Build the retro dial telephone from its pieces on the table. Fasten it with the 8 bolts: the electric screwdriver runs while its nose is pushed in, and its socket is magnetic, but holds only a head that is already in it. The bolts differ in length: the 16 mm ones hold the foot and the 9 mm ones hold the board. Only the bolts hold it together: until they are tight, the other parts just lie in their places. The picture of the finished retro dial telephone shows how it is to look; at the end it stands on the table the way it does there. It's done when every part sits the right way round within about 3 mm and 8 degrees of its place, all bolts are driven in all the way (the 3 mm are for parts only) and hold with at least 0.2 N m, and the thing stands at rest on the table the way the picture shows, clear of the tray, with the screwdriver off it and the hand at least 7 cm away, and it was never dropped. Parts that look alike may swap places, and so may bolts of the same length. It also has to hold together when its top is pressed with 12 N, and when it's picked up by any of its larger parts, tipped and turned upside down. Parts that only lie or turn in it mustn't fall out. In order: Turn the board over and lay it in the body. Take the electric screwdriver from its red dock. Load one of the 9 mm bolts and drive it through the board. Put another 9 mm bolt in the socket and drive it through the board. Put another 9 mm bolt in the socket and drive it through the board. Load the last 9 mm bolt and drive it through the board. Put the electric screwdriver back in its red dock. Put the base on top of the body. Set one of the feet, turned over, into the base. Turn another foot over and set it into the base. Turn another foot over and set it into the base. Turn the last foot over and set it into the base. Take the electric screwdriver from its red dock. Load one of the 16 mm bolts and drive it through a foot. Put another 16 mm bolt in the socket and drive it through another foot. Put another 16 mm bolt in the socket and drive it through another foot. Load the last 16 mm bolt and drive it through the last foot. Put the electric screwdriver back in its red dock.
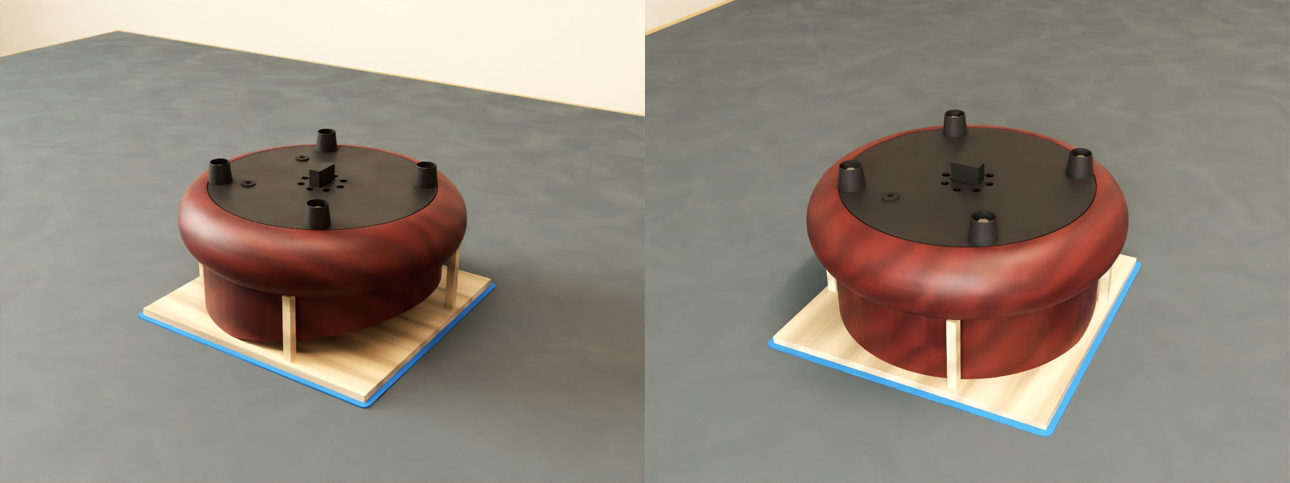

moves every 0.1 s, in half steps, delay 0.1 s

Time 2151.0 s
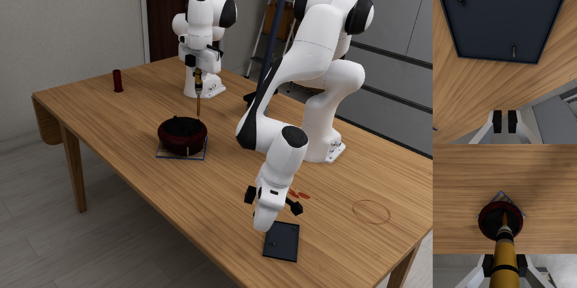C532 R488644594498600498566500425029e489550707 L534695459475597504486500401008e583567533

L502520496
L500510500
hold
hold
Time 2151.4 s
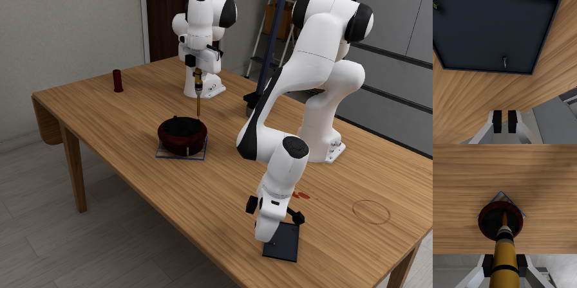C532 R488644594498600498566500425029e489550707 L535700457476597503486500401008e582570530

L500500500
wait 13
R500500500
R500504500
R498506501
R498508501
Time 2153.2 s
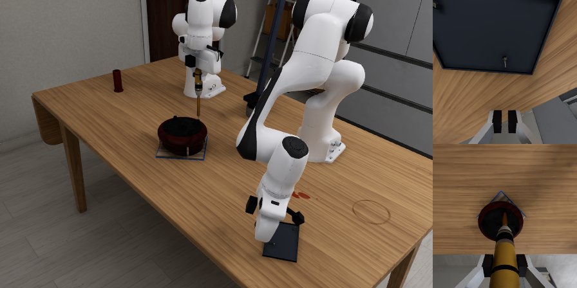C532 R488645594498600498566500425029e489550706 L535700457476597503486500401008e582570530

R498506501
R500508503
R500506503
hold
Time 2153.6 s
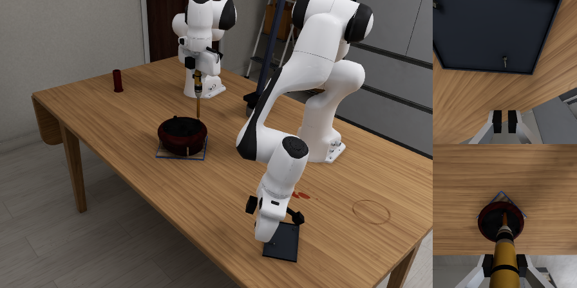C532 R488647594498600498566500425029e488550706 L535700457476597503486500401008e582570530

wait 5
R500500500
R500502500
R500504500
R500504500
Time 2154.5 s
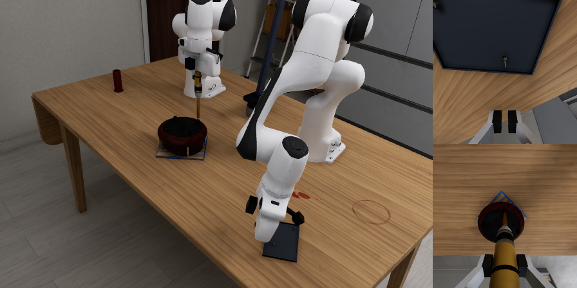C532 R488647595498600498566500425029e488550706 L535700457476597503486500401008e582570530

R500504500
R500504500
R499504498
R499504498
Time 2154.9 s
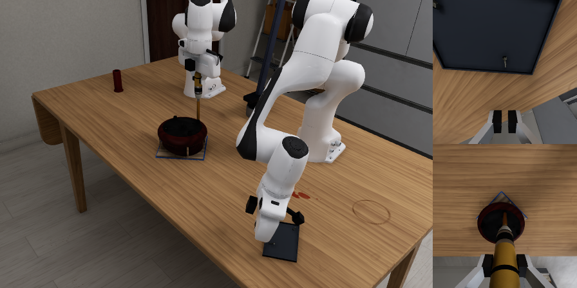C532 R488648595498600498566500425029e488550705 L535700457476597503486500401008e582570530

R500504500
R501504502
R500504500
R500504500
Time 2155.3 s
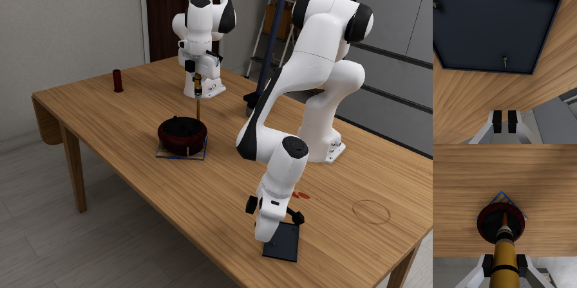C532 R488649595498600498566500425029e488550705 L535700457476597503486500401008e582570530

hold
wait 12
R499502498
R498502497
R500502497
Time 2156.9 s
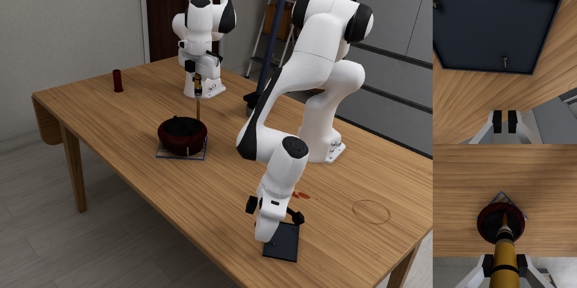C532 R488649594498600498566500425029e488550704 L535700457476597503486500401008e582570530

R504502499
R507502502
R504502505
R499502506
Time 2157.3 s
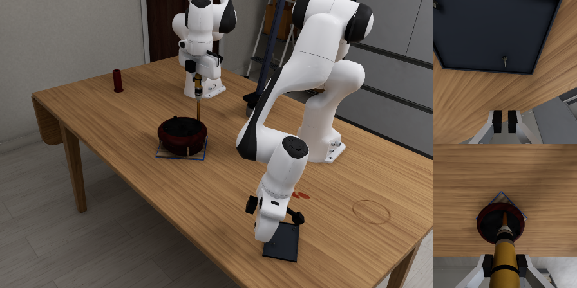C532 R489649594497600498566500425029e488550704 L535700457476597503486500401008e582570530

R495504504
R494502499
R495502496
R499502496
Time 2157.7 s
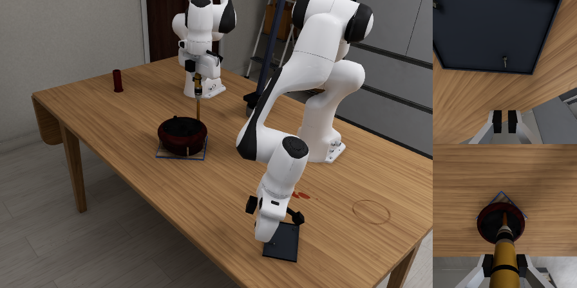C532 R488649595498600497566499425029e488550705 L535700457476597503486500401008e582570530

R502502496
R504502499
R504502502
R501502504
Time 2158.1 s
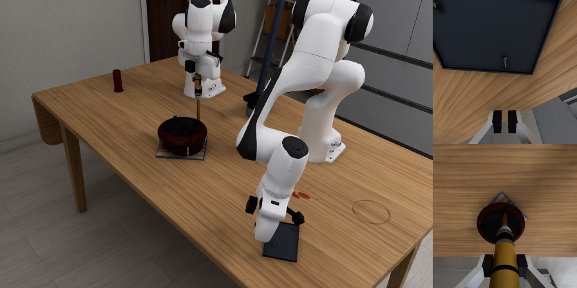C532 R488649594498600498566500425029e488550704 L535700457476597503486500401008e582570530

R498500504
hold
R497502500
R499502498
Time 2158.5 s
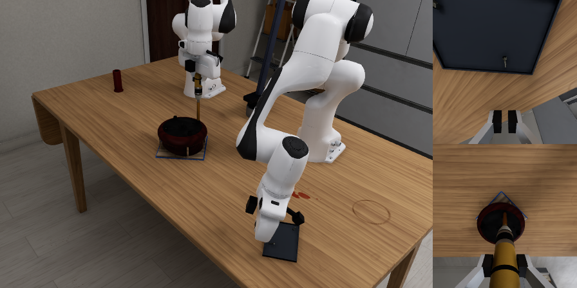C532 R488649595498600497566499425029e488550705 L535700457476597503486500401008e582570530

R502502499
hold
hold
hold
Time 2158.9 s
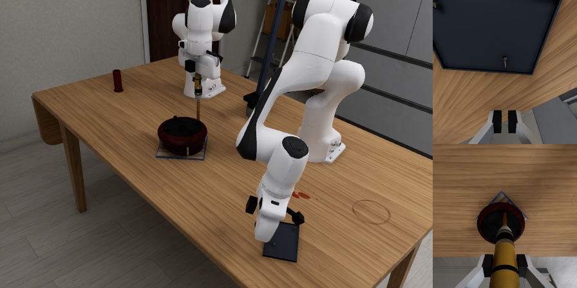C532 R488649595498600498566500425029e488550705 L535700457476597503486500401008e582570530

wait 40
R502502503
R505502504
R504502499
R501502494
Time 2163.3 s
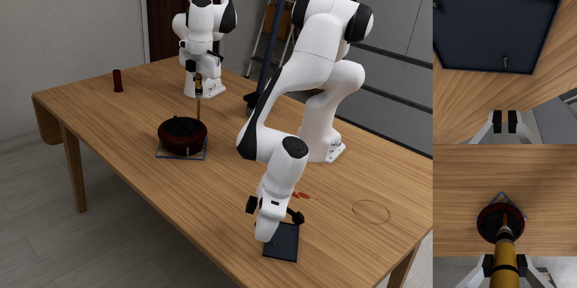C532 R489649595497600497566500425029e488550705 L535700457476597503486500401008e582570530

R498502494
R495500496
R494500502
R495500504
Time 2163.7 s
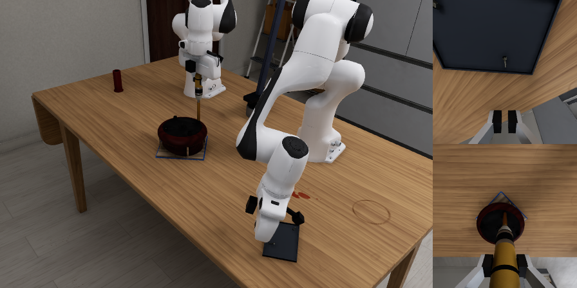C532 R488649594498600498566500425029e488550704 L535700457476597503486500401008e582570530

R501500504
R505500504
R506502501
R505502496
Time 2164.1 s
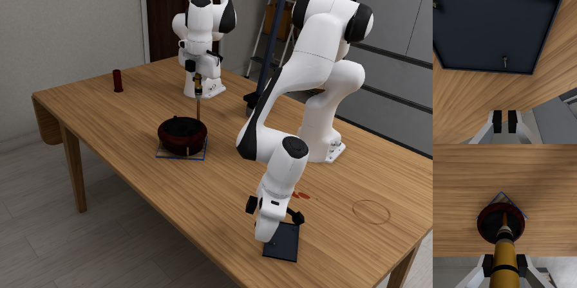C532 R489649595497600497566500425029e488550705 L535700457476597503486500401008e582570530

R501502494
R496502495
R494502499
R495502504
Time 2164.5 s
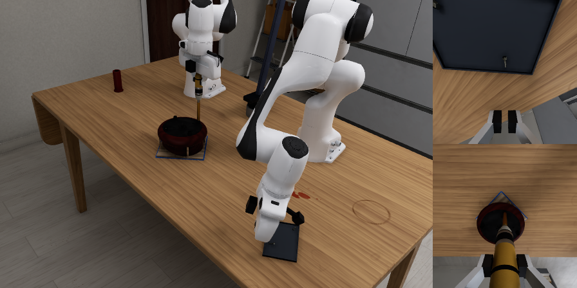C532 R488649594497600498566500425029e488550704 L535700457476597503486500401008e582570530

R498500504
R501500502
R503502500
R502502499
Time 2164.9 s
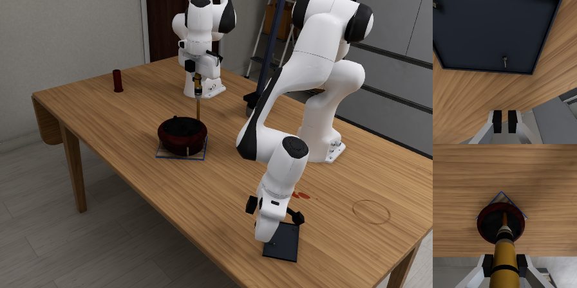C532 R488649595498600497566500425029e488550705 L535700457476597503486500401008e582570530

hold
hold
hold
hold
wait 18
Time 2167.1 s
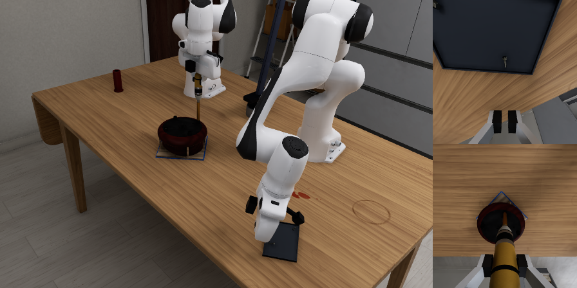C532 R488649595497600498566500425029e488550705 L535700457476597503486500401008e582570530

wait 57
R500506500
R500510500
hold
R500508500
hold
